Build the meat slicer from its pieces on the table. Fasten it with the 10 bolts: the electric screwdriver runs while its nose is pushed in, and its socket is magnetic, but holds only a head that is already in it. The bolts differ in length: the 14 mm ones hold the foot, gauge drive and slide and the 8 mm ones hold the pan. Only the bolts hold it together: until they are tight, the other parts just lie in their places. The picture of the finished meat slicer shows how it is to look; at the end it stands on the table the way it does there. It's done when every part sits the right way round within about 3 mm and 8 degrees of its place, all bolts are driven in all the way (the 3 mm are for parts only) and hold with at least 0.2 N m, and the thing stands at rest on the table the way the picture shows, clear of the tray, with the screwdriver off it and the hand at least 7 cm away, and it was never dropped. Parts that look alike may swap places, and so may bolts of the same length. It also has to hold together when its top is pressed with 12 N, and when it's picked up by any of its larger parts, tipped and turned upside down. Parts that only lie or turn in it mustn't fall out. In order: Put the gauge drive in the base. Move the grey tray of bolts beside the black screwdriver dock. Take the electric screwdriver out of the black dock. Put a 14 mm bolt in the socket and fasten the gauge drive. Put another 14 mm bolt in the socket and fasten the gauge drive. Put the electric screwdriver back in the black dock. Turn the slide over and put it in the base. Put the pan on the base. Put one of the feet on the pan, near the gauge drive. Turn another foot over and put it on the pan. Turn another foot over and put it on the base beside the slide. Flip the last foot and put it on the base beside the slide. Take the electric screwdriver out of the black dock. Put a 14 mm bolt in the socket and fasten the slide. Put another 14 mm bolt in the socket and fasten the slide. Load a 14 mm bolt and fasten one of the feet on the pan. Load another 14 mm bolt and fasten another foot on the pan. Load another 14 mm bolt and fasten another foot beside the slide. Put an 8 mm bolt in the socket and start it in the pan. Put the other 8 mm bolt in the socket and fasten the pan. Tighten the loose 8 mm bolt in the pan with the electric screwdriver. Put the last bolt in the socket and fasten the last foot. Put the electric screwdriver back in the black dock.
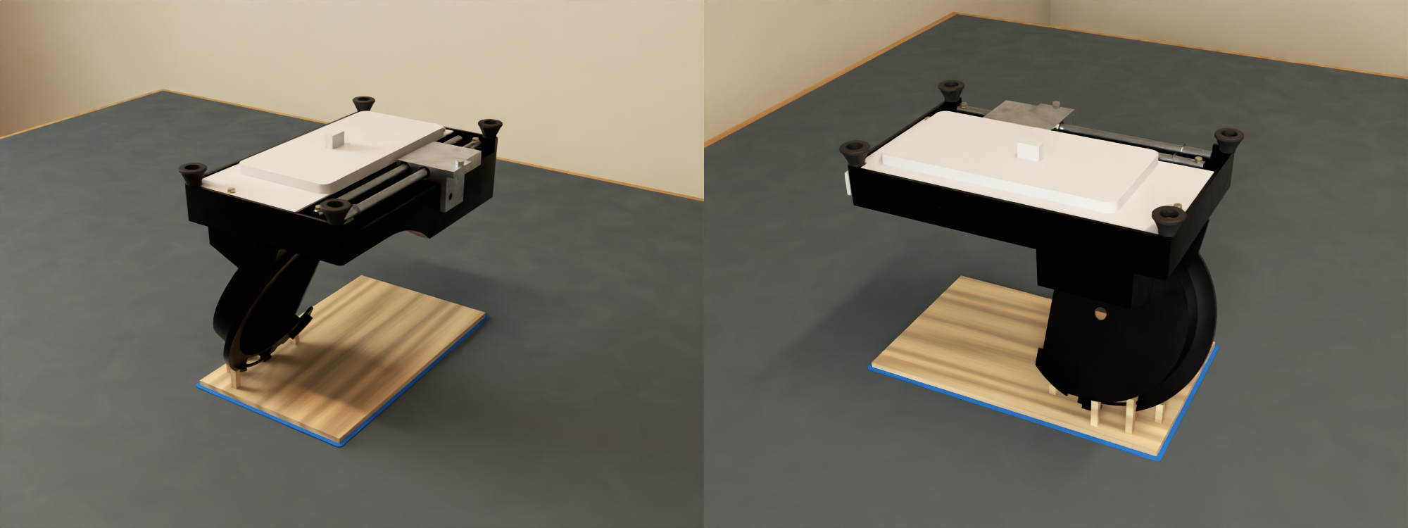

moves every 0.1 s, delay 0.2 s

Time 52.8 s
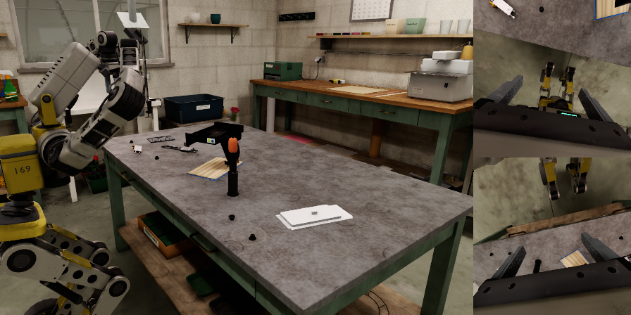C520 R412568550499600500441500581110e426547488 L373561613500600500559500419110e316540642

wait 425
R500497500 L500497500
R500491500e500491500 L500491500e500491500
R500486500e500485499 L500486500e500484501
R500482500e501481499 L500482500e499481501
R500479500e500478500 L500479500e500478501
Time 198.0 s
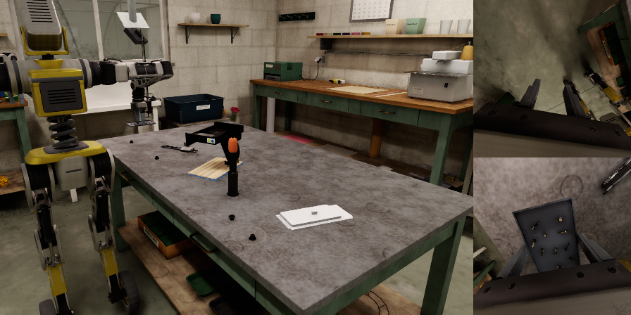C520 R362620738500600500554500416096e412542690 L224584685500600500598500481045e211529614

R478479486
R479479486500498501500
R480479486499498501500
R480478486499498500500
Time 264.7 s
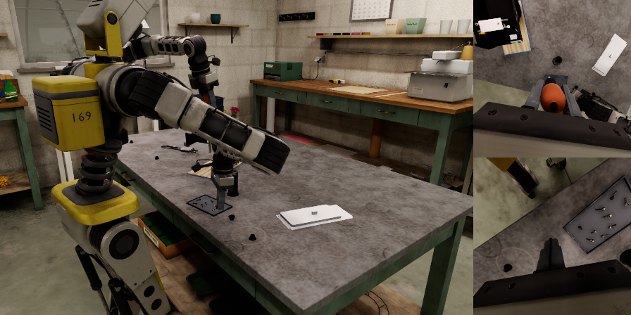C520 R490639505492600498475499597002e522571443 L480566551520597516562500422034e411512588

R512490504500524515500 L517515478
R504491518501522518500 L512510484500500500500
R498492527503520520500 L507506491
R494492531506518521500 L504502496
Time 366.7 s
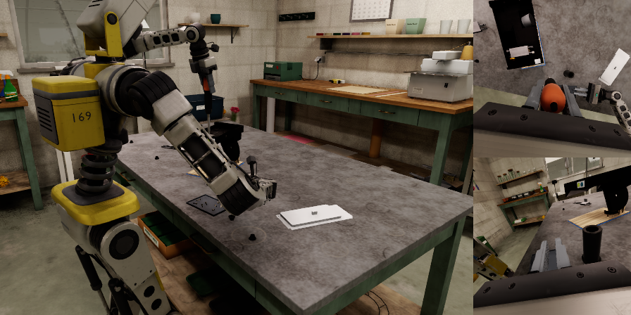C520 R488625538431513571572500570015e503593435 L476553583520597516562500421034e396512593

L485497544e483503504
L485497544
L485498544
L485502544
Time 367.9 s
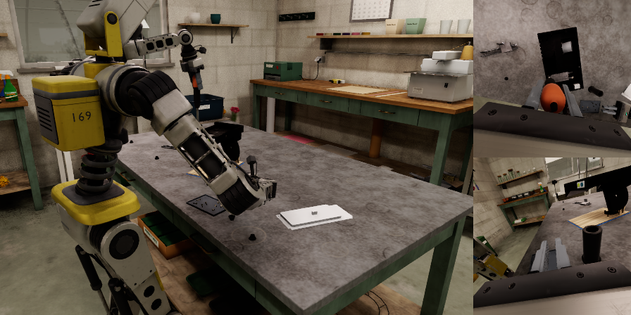C520 R488625538431513571572500570015e503593435 L460558630520597516562500421034e383520598

L500499499
hold
hold
hold
hold
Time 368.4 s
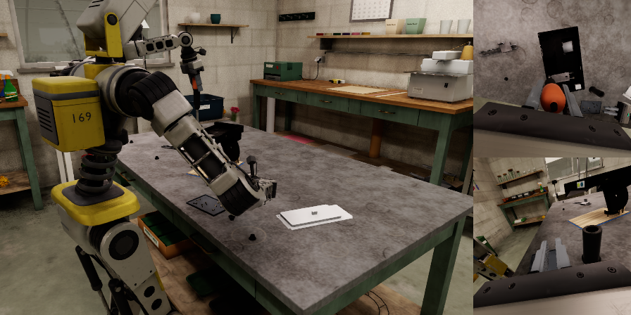C520 R488625538431513571572500570015e504593435 L460559630520597516562500421034e382520598

hold
hold
hold
hold
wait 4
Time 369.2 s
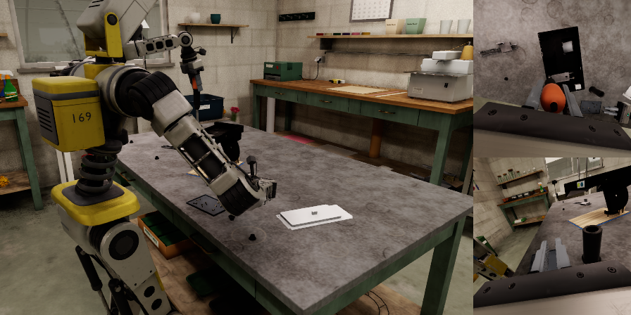C520 R488625538431513571572500570015e504593435 L460559630520597516562500421034e382520598

hold
hold
hold
hold
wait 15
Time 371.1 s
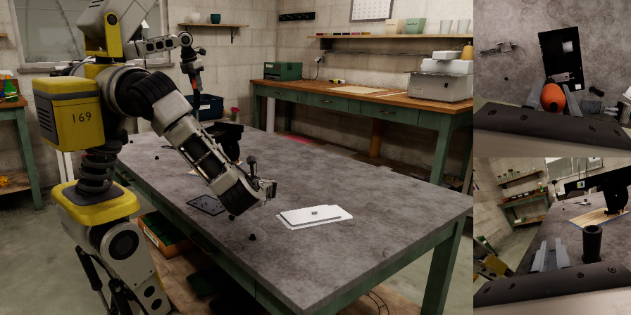C520 R488625538431513571572500570015e504593435 L460559630520597516562500421034e382520598

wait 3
L500500499
L500503499
L499506500
L499507500
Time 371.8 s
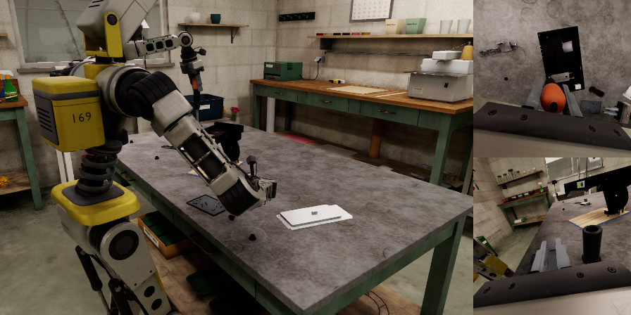C520 R488625538431513571572500570015e504593435 L460559630520597516562500421034e382520598

L500507500
L500505500
L499502500
L499501500
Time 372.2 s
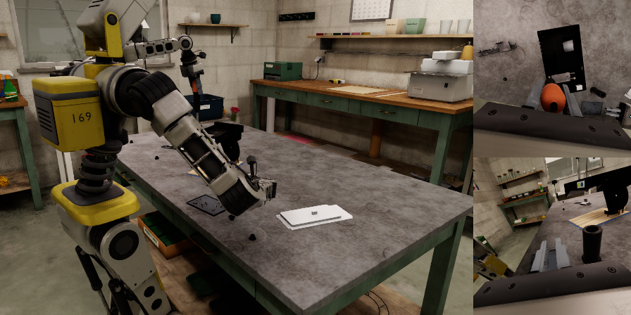C520 R488625538431513571572500570015e504593435 L460562630520597516562500421034e382522598

L500501500
L500501500
hold
hold
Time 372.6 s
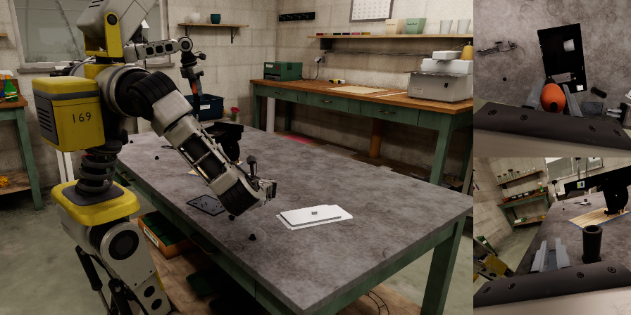C520 R488625538431513571572500570015e504593435 L460564630520597516562500421034e381522598

hold
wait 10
L500500499
L500500500
L499501500
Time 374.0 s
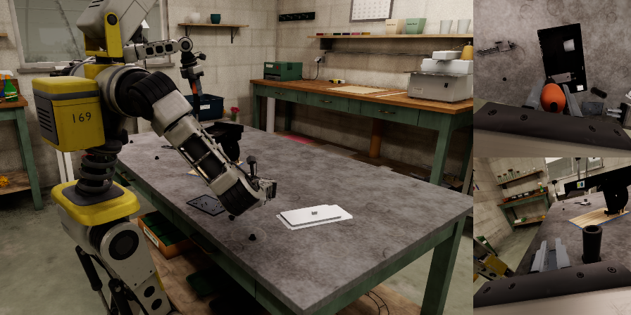C520 R488625538431513571572500570015e504593435 L460564630520597516562500421034e381523598

L499503500
L500504500
L500505500
L500505500
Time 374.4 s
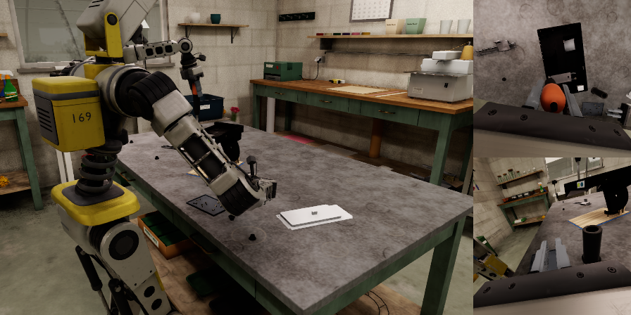C520 R488625538431513571572500570015e504593435 L460565630520597516562500421034e381523598

L500507500
L500507500
R500500500
L500506501
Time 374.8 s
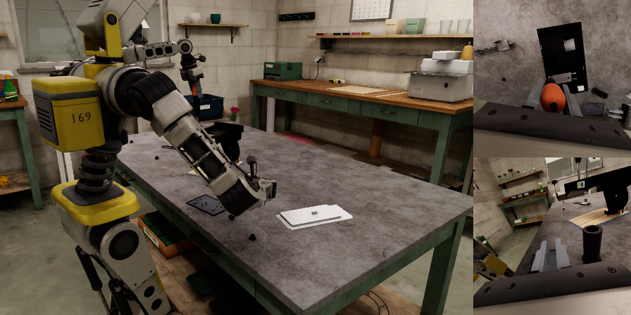C520 R488625538431513571572500570015e504593435 L460566630520597516562500421034e381524599

hold
hold
hold
hold
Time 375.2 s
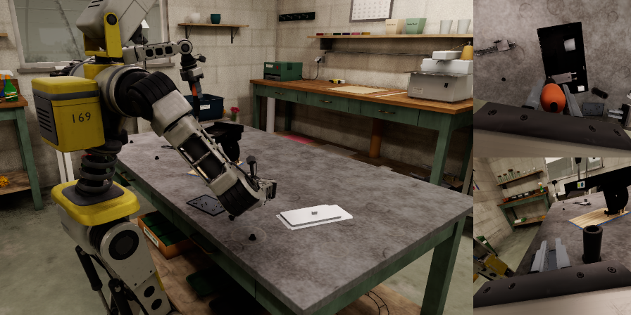C520 R488625538431513571572500570015e504593435 L460566630520597516562500421034e381524599

hold
hold
hold
L500505500
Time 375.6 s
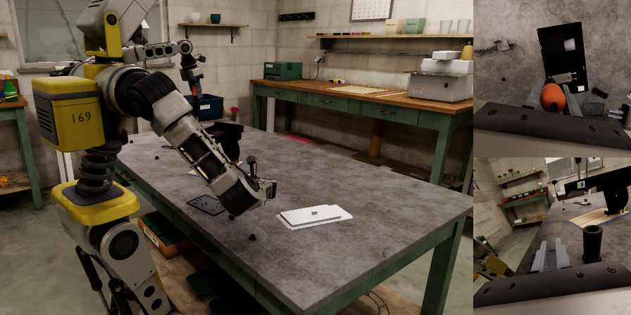C520 R488625538431513571572500570015e504593435 L460566630520597516562500421034e381524599

hold
hold
hold
hold
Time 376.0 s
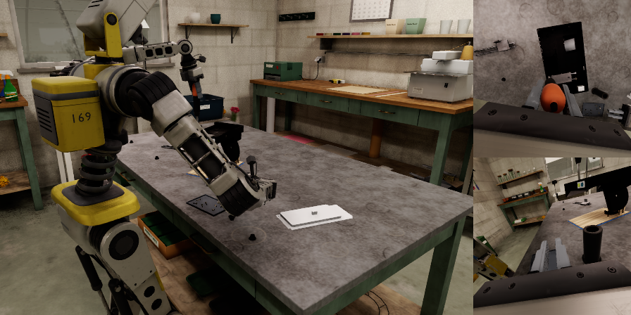C520 R488625538431513571572500570015e504593435 L460566630520597516562500421034e381524599

hold
hold
L500506500
hold
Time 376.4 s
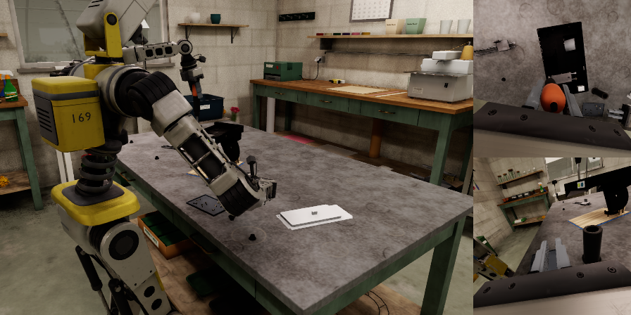C520 R488625538431513571572500570015e504593435 L460566630520597516562500421034e381524599

L501505501500500500500
L501505501
hold
hold
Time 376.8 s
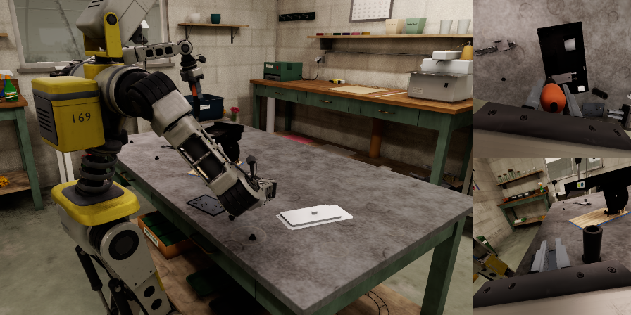C520 R488625538431513571572500570015e504593435 L460566630520597516562500422034e381524599

hold
L500505500
hold
L500506501
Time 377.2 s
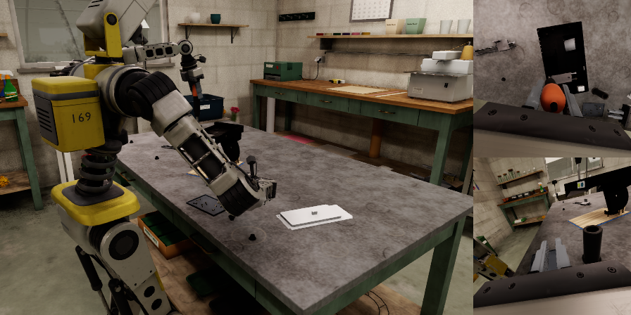C520 R488625538431513571572500570015e504593435 L460567630520597516562500422034e381524599

hold
hold
hold
hold
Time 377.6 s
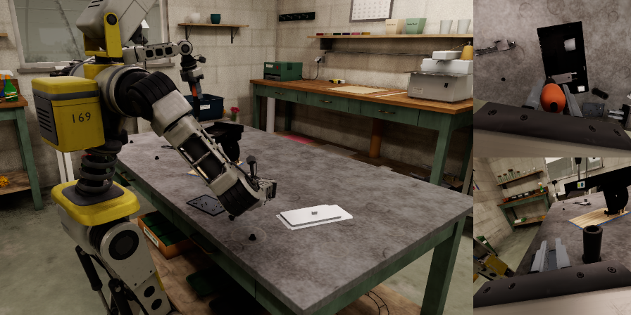C520 R488625538431513571572500570015e504593435 L460567630520597516562500422034e381524599

hold
hold
hold
L500506500
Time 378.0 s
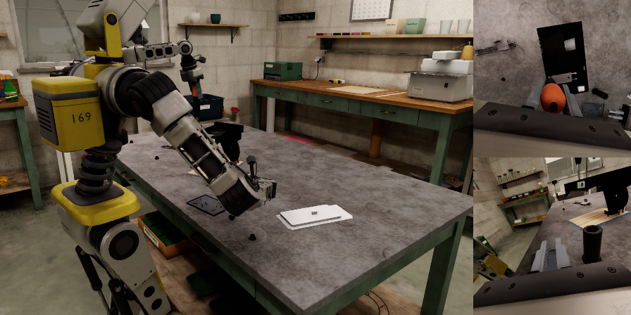C520 R488625538431513571572500570015e504593435 L460567630520597516562500422034e381524599

hold
hold
hold
hold
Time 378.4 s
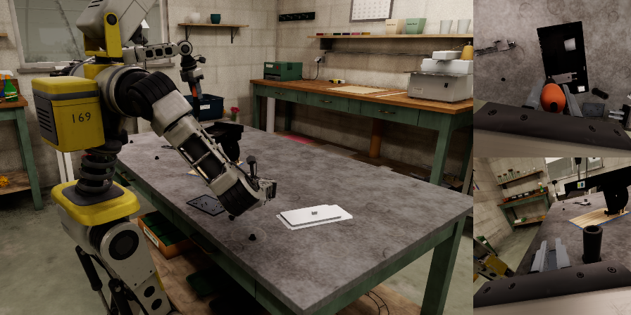C520 R488625538431513571572500570015e504593435 L460567630520597516562500422034e381524599

hold
L501506501
hold
hold
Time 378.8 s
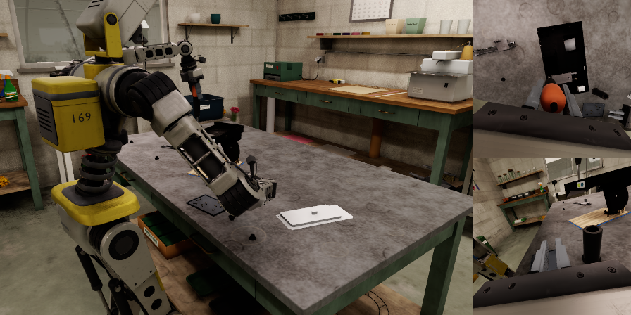C520 R488625538431513571572500570015e504593435 L460567630520597516562500422034e381524599

hold
hold
hold
hold
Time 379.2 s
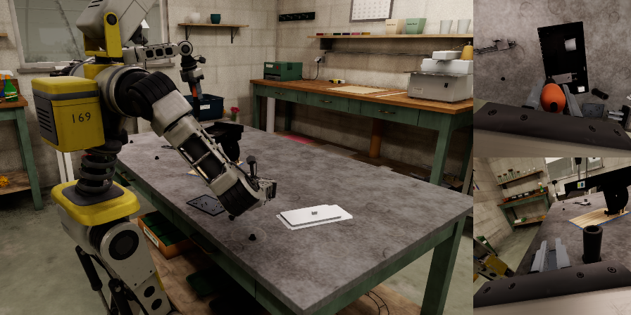C520 R488625538431513571572500570015e504593435 L460567630520597516563500422034e381524599

L500505501
hold
hold
hold
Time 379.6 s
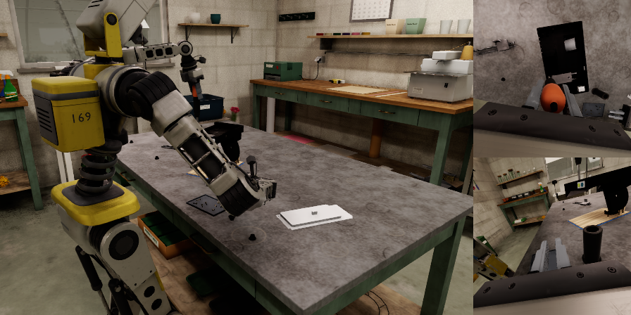C520 R488625538431513571572500570015e504593435 L460567630520597516562500422034e381524599

hold
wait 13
L500505500
L500503500
L500500500
